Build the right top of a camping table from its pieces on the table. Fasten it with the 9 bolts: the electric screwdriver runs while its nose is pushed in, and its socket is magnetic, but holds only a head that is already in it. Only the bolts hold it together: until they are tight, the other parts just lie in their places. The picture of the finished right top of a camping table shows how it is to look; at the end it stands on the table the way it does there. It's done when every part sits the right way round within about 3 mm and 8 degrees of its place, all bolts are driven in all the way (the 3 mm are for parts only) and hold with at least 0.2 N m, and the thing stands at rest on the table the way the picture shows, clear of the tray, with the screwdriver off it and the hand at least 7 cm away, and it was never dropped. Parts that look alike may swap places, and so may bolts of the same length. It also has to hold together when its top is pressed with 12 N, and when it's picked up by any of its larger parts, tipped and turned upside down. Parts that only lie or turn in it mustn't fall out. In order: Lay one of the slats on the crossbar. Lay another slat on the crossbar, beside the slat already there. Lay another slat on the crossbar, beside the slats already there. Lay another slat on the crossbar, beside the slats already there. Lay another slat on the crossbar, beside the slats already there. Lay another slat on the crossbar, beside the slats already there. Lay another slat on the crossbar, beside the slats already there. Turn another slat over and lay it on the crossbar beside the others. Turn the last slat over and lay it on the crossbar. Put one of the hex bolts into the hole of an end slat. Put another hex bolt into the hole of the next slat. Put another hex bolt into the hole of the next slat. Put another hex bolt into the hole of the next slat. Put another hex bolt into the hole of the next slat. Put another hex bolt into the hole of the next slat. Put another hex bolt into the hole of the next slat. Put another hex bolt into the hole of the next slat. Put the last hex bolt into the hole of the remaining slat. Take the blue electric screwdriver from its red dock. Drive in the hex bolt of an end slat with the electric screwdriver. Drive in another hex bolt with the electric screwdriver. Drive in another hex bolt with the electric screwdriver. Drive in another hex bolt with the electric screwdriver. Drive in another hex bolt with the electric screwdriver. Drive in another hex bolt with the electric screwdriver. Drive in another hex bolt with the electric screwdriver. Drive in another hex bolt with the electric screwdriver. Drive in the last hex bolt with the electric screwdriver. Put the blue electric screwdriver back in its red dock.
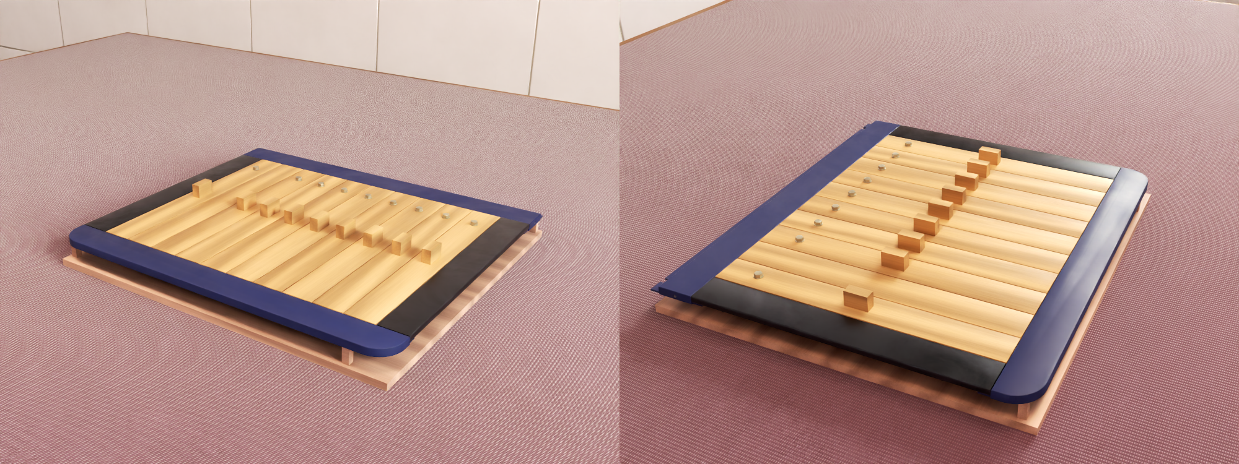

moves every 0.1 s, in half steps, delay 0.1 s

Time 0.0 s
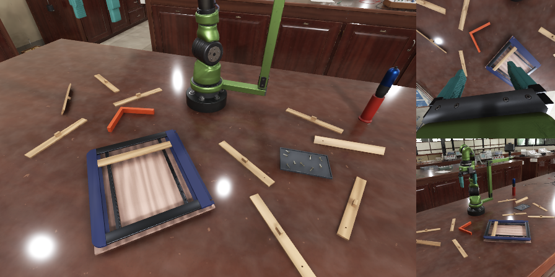C542 R430538408501600500596500471094e494495451

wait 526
R498498499
R492490499500494500500
R481490495500486500489
R459518491500470500500
R443554486500458500481
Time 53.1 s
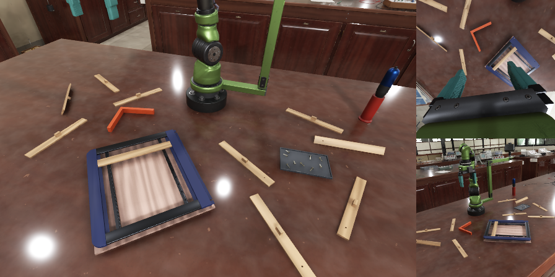C542 R428537408501600500597500475094e492496449

R435576485500452500500
R435582485500450500483
R435584485499450502500
R433586484499452502492
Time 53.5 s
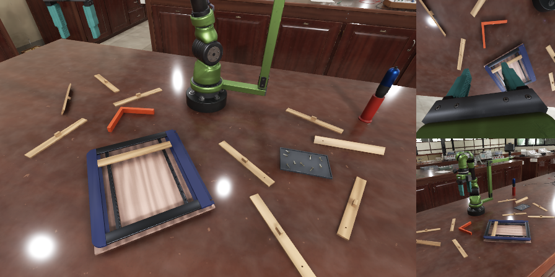C542 R415550405501600500600499508068e482498444

R433588484499452502500
R433588484499452502493
R433586484499452502500
R431584485500452500492
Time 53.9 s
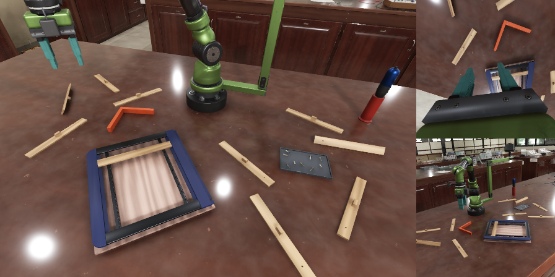C542 R401569402501600500591499542053e469504438

R433584484500452500500
R436586483497452501493
R439588482497454501500
R440588484499456502495
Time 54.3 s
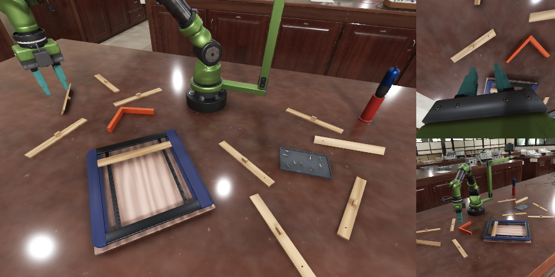C542 R386589398501600500567499574038e451517433

R446586484499460502500
R455580490499468502500
R472564494499480502500
R489546496
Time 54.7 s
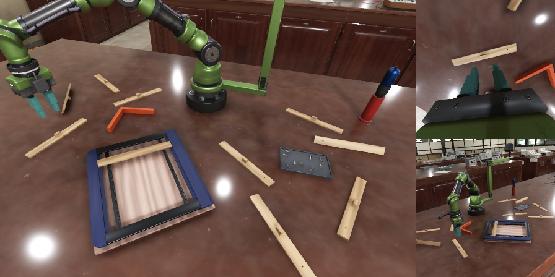C542 R376605396501600500547499588033e442527430

R497524497
hold
hold
hold
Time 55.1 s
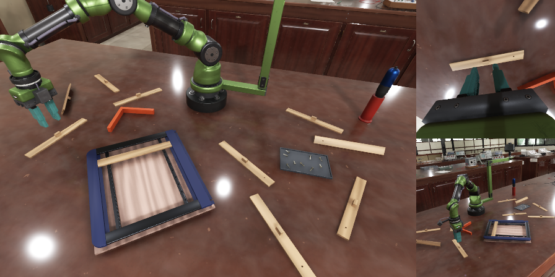C542 R375611395501600500544500590033e440531430

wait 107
R500514500
R503532499
R503546499
R502552501
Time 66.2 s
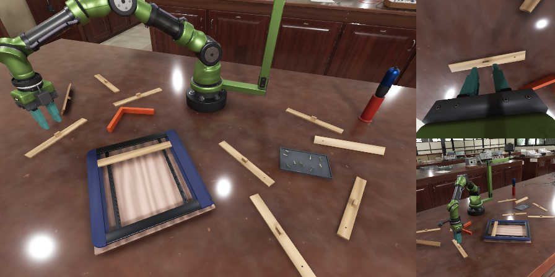C542 R375614395501600500544500590033e440531430

R500548500
R500540500
R500524500
R500510500
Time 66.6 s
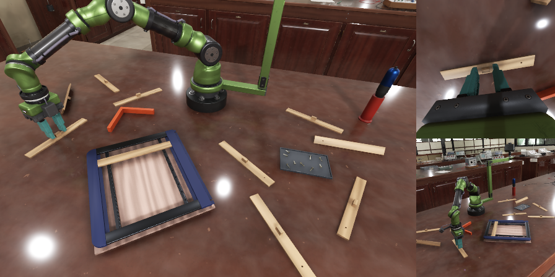C542 R375624395501600500544500590033e437535429

hold
R500500500500500500467
hold
hold
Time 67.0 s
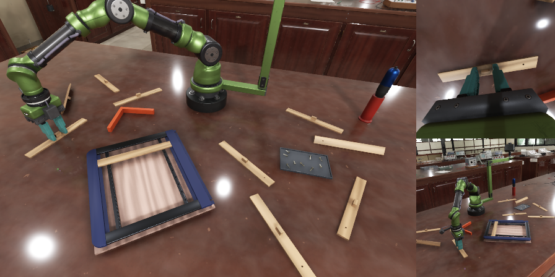C542 R375626395501600500544500590033e437536429

hold
hold
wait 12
R500498500
R497482501
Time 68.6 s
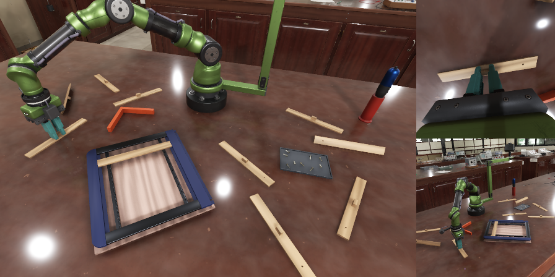C542 R375625395501600500544500590017e437536429

R499462502
R507438498500502500500
R521422495500506500500
R545426487500514500500
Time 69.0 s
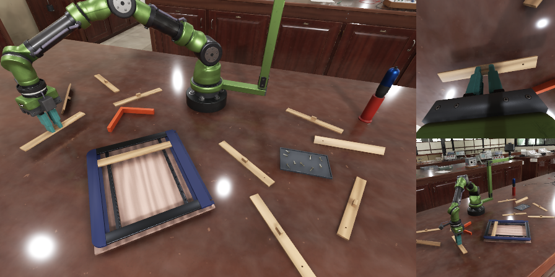C542 R376616395500600500545500589017e439532430

R571440481500520500500
R587460477501524498500
R596474476501528498500
R601488473501528498500
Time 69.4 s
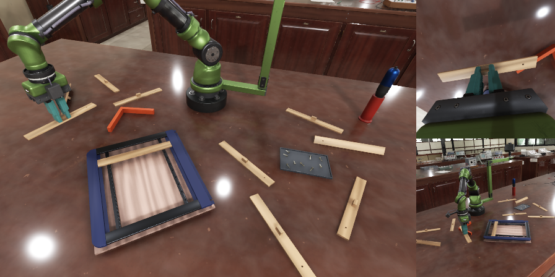C542 R391605391500600500558500581017e450519430

R601494473501528498500
R601496473501528498500
R601498475500530500500
R599502475500530500500
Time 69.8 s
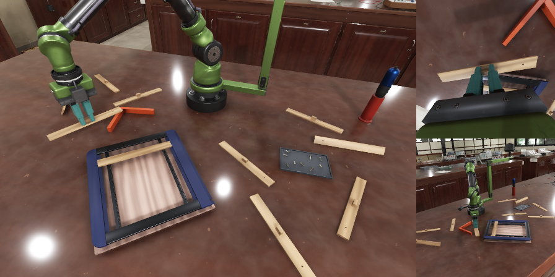C542 R413603385500600500574500567017e463509430

R599506475501528498500
R600514473501528498500
R597522474500528500500
R580538480500524500500
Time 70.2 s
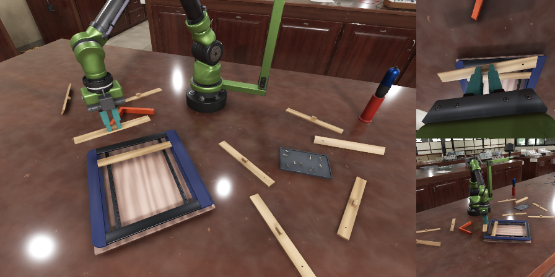C542 R437606379500600501588500548017e476504429

R557552485501518498500
R531552490
R512542496
R502524501
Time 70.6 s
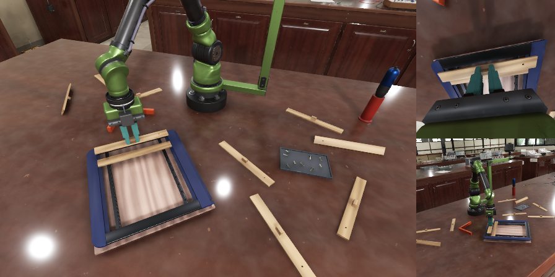C542 R444615377501600501591499541017e476505425

hold
hold
hold
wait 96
R501502498508500503500
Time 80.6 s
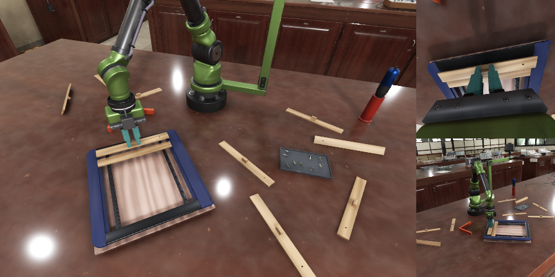C542 R444617377501600501591499541017e475506424

R503506497517500506500
R503508497521500508500
R500506500521502508500
R500504500514502503500
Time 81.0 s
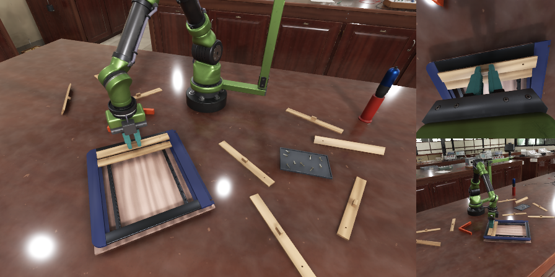C542 R445618377497599512591498540017e476508419

R500502500506500502500
R499500497
hold
R499500497
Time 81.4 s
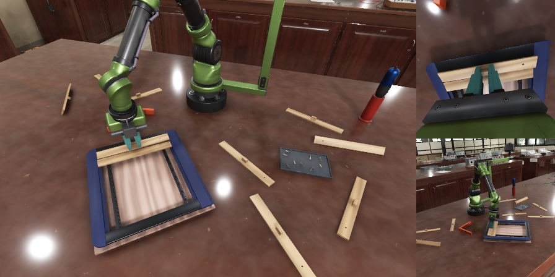C542 R445618377495598517592498540017e477509417

R499500497
R499502497492500497500
R498504499487500495500
R500504500483500494500
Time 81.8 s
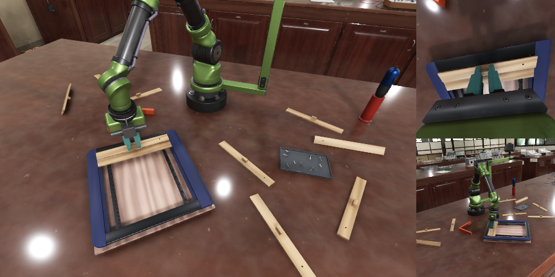C542 R444619376497599514592498540017e476509417

R500504500483500494500
R499504502484500496500
R499504502488500498500
hold
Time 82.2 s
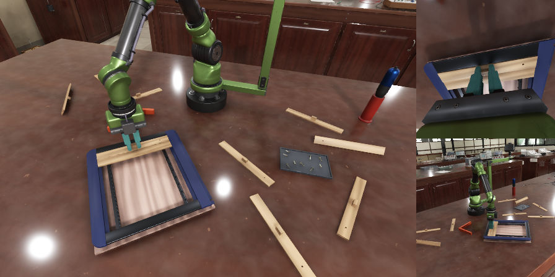C542 R444620376500600502591499540017e475508421

R500502500498500499500
R500502500
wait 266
R500500500500500500514
R500500500500500500510
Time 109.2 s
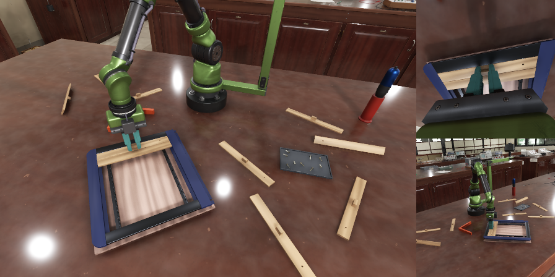C542 R444620376500600500591500540017e474507422

hold
hold
R500496500
R500480500
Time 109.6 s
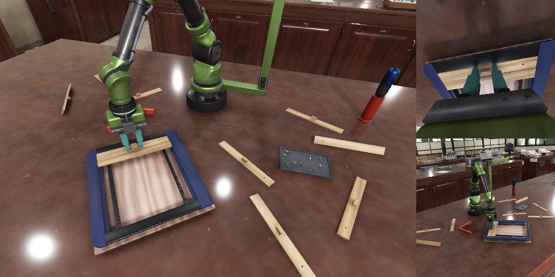C542 R444620376500600500591500540027e474507422

R503460499500502500500
R515438495500508500500
R533430486500516500500
R557444472500526500500
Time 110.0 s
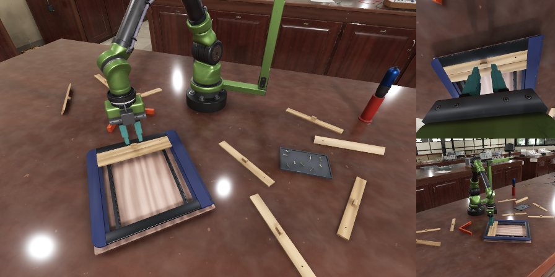C542 R446610376500600500593500537027e478504426

R576464462501536498505
R588482458501542498500
R592492457500544500500
R595498461500544500500
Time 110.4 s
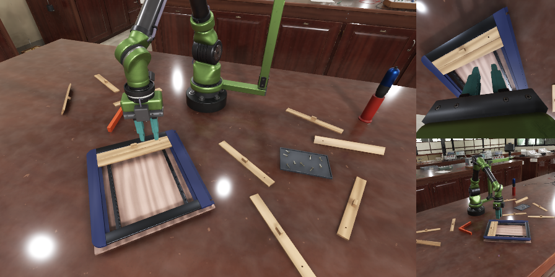C542 R463603368500600500599500511032e486502427

R599500468500546500500
R600500477501546498500
R599500485499546497500
R600500494498546499500
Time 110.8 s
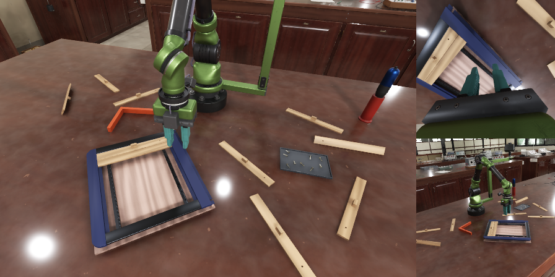C542 R483603362500600501598500478032e493502425

R603500504500546500500
R601498514500546500500
R601500520500546500500
R598504523501544498500
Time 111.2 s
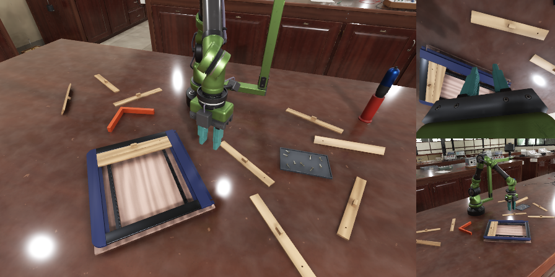C542 R505603363499600500585501447032e500501426

R595510524501542498500
R587520524500540500500
R573532521500532500500
R543538511501518498500
